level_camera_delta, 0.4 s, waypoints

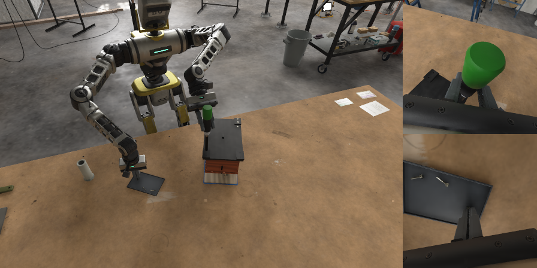R -298 945 666, 1 100 0, -98 1 -18, 2. L 25 621 662, 25 61 -75, -95 0 -32, 29. Base. Camera 960, 0 71 71, 100 0 0

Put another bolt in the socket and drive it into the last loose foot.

R500500500500500500502 L500502500500500500471 B500500500
